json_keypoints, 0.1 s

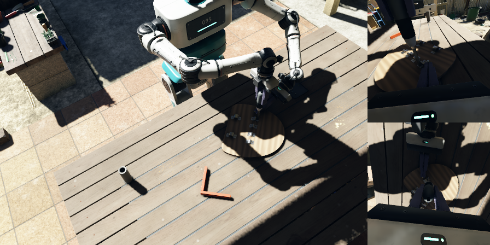R 471 67 173, 0 0 -100, 100 -1 0, 31. L 437 86 28, -1 -89 -45, -100 1 0, 2. Base. Camera 1113 -584 1287, -54 21 -81, 51 85 -12
{"right": {"points": [471.2, 66.7, 292.7, 444.9, 66.7, 172.8, 496.4, 66.4, 172.6]}, "left": {"points": [437.9, 193.1, 82.0, 426.2, 85.8, 28.3, 448.0, 85.7, 28.4]}, "base": [0.0, 0.0, 0.000]}

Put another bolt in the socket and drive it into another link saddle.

{"right": {"points": [471.2, 66.6, 290.7, 449.7, 66.7, 170.8, 491.5, 66.4, 170.6]}, "left": {"points": [437.4, 192.8, 78.3, 426.6, 86.1, 23.5, 446.6, 85.9, 23.6]}, "base": [-0.1, 0.0, 0.000]}
